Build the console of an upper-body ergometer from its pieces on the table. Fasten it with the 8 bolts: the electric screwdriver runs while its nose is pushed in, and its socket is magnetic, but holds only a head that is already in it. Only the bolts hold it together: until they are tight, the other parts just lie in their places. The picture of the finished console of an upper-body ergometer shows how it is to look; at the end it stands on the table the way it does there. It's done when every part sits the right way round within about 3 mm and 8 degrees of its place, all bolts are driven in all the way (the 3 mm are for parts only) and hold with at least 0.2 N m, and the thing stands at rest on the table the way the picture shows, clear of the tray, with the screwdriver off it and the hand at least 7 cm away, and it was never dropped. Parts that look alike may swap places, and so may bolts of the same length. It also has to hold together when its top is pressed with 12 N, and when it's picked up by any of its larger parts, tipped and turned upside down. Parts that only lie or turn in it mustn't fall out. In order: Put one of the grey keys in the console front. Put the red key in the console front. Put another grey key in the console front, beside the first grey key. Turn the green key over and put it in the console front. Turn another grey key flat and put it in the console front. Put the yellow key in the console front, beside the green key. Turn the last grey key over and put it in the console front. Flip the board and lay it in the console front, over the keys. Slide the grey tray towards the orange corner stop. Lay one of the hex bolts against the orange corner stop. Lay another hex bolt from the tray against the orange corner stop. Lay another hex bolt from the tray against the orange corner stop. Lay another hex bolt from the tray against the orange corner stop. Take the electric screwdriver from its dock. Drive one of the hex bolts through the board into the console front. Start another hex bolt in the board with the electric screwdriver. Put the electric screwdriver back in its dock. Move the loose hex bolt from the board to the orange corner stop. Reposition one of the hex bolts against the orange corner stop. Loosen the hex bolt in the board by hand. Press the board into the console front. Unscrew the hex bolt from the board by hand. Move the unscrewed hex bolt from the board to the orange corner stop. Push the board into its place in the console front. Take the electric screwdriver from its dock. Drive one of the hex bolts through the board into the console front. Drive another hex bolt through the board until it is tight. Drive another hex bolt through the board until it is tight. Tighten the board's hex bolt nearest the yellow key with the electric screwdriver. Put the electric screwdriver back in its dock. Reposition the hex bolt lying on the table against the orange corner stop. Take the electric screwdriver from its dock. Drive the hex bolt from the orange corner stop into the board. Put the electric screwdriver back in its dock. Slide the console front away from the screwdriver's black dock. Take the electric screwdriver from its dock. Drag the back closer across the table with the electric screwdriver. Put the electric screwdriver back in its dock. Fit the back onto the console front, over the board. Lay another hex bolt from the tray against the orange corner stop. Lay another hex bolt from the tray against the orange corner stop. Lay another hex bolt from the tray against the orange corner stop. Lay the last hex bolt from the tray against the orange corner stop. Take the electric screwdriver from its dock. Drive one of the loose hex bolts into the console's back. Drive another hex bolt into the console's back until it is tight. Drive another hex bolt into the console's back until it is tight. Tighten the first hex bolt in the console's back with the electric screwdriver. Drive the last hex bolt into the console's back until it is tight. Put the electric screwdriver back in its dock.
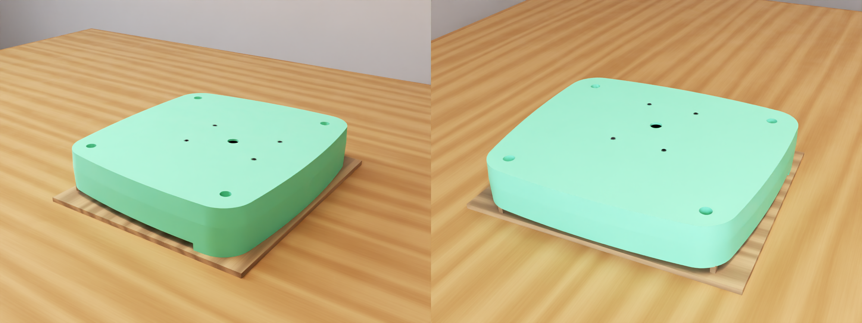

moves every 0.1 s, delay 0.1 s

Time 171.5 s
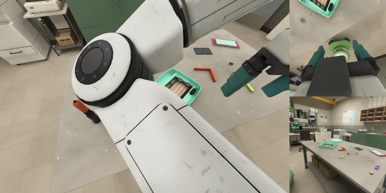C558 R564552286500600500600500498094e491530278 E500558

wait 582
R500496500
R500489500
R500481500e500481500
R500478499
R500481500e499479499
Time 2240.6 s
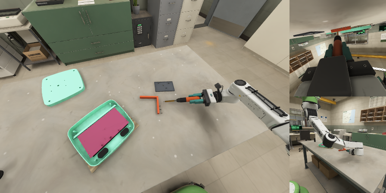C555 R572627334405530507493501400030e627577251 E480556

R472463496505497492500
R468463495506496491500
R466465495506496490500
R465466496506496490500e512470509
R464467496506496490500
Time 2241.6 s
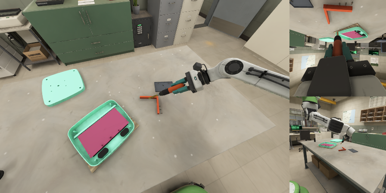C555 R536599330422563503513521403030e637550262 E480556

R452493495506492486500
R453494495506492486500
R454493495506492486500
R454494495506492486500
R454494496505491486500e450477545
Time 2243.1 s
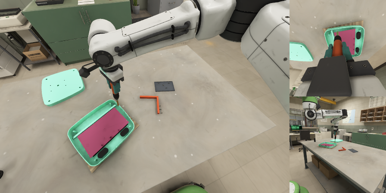C555 R461589323494600498574504433030e549513315 E480556

R480511498501496494500
R495513501
hold
hold
hold
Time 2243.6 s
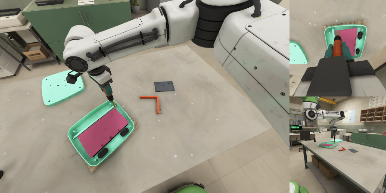C555 R456593323499600499576500435030e540516314 E480556

R500499500
hold
hold
hold
hold
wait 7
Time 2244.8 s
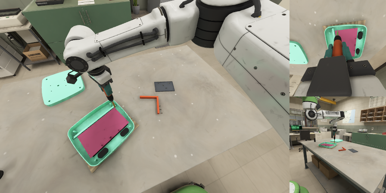C555 R456593323499600499576500435030e540516314 E480556

hold
hold
hold
hold
hold
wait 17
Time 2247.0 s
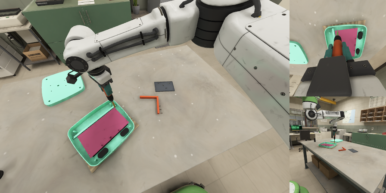C555 R456593323499600499576500435030e540516314 E480556

hold
hold
hold
hold
hold
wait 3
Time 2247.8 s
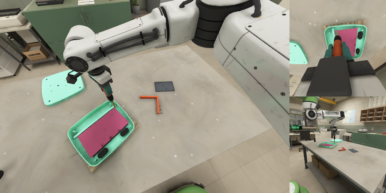C555 R456593323499600499576500435030e540516314 E480556

hold
hold
hold
hold
hold
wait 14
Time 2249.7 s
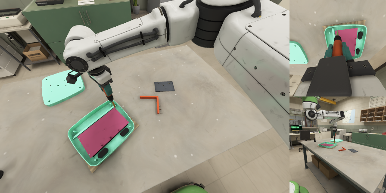C555 R456593323499600499576500435030e540516314 E480556

hold
hold
hold
hold
hold
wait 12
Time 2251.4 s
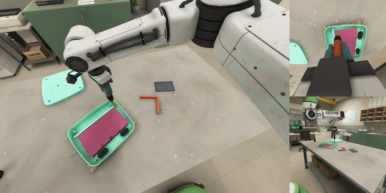C555 R456593323499600499576500435030e540516314 E480556

hold
R500499499
R499503498500500499500e496498499
R498507497
R498508497
R500508498
R500505499
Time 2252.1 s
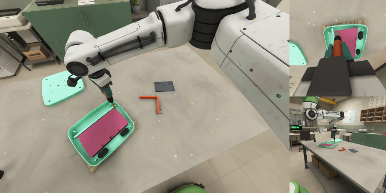C555 R455597322500600499576500435030e538517314 E480556

hold
hold
hold
hold
hold
hold
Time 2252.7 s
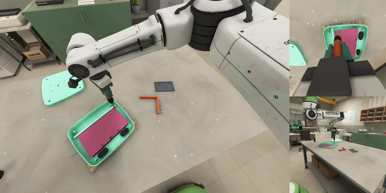C555 R455598322500600499576500435030e538518314 E480556

hold
hold
hold
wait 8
R500499501
R500499502
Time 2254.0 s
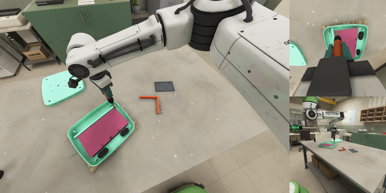C555 R455598322500600499576500435030e538518314 E480556

R500500501
R500501500
R500502500
R501501500
R501501500
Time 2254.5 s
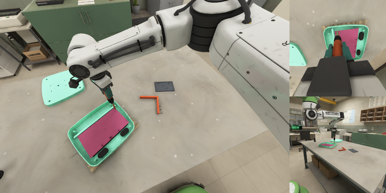C555 R455599322500600499576499435030e538518314 E480556

R500501500
R500501500
R500501500
R500501500
R500502500
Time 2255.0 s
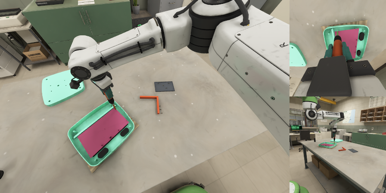C555 R455600322500600499576500435030e538519314 E480556

R501502500
R500499500
hold
R500499500
hold
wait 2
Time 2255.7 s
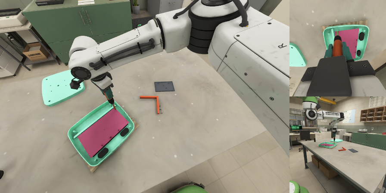C555 R455600322500600499576499435030e538520314 E480556

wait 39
R501500500
R500501501
R500502501
R500503500
R500504500
R500504500
R500504500
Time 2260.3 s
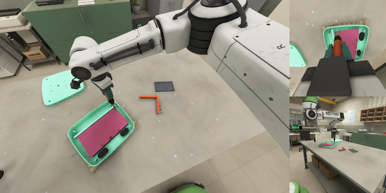C555 R455601322500600498576499435030e538520314 E480556

hold
hold
hold
hold
hold
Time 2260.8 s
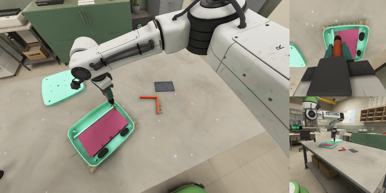C555 R455601322500600498576499435030e538520314 E480556

hold
hold
hold
hold
hold
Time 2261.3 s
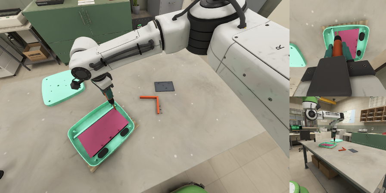C555 R455601322500600498576499435030e538520314 E480556

hold
hold
hold
hold
hold
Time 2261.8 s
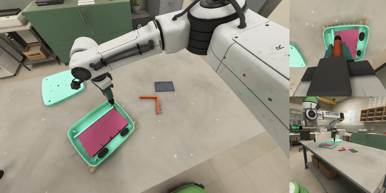C555 R455601322500600498576499435030e538520314 E480556

hold
hold
hold
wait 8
R500500500
R500498500
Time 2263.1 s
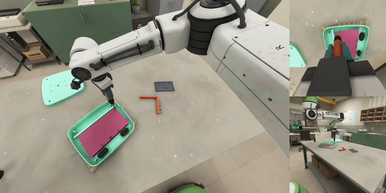C555 R455601322500600498576499435030e538520314 E480556

hold
R500499500
hold
hold
hold
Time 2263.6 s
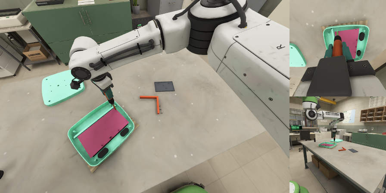C555 R455601322500600498576499435030e538520314 E480556

hold
hold
R500498500501500500500
R500497500
R500494500
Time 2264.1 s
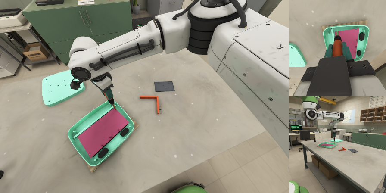C555 R455601322500600499576499435030e538520314 E480556

R500492500
R500491500
R501492500
R502490501
R503488503
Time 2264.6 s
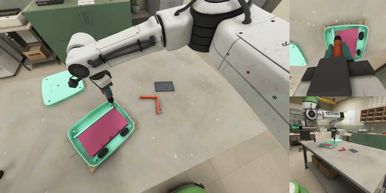C555 R455597322500600499576500435030e539518314 E480556

R503488504
R502492502
hold
hold
hold
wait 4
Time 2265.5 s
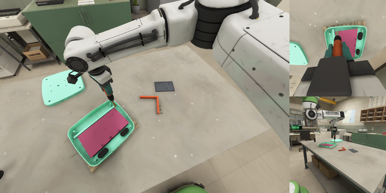C555 R456594323500600499576500435030e540517314 E480556

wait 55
R503496500500500501500
R508490500499502503500
R518488501499504506500e530491503
R532494503498507510500
R544501503497509513500
R549504504496511514500e576510497
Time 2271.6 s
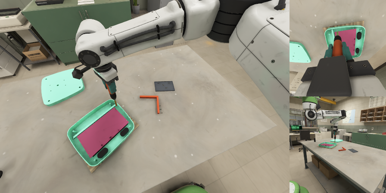C555 R466590324489599498571507430030e560515315 E480556

R548505504496511514500
R548505504496510514500
R548505503496510515500e572520478
R548506503495510515500
R548507503494509514500e564523467
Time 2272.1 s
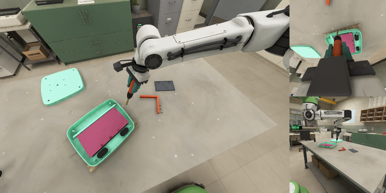C555 R491593326462593496553518417030e598523306 E480556

R549508503494509514500
R548510503494509514500e554524458
R548511502493509514500
R547510502493508514500
R548511502493508514500
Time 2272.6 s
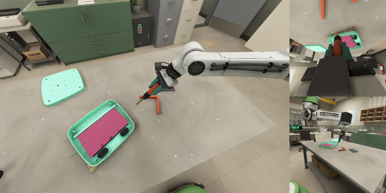C555 R513598327441581494536519409030e621535289 E480556

R548512504492508513500e527527455
R548513504492507513500
R548514504492507513500
R547517504492507513500
R546519504491506513500
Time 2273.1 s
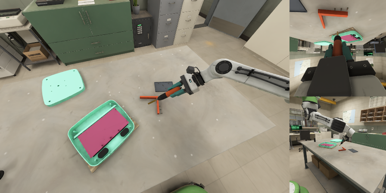C555 R539606329423563494518513403030e634552265 E480556

R545521503491505513500
R544522503492505513500e495525485
R543524503492505512500
R542525504491504512500
R540525504492504511500
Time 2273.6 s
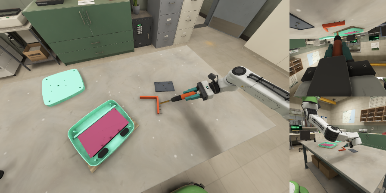C555 R564619331409541495506499400030e632568255 E480556

R532524504493504509500
R518522503495502506500
R504521502497501504500
R495517501
R493513500
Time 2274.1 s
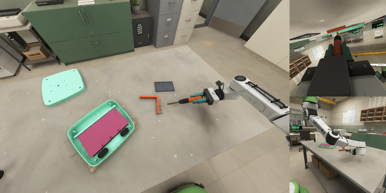C555 R575631333404528496502491400030e624576259 E480556

hold
hold
hold
hold
hold
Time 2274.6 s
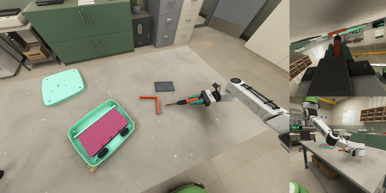C555 R574633333404529496502491400030e624576260 E480556

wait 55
R498499500
R494500500501499501500
R490500500502499501500e499500502
R489500500503499501500
R489500500
R489500500502499501500
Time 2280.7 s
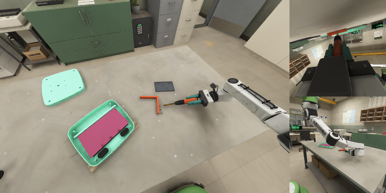C555 R569634333404528495503494400030e623577260 E480556

R491500500
hold
hold
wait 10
R500500499
R500501499
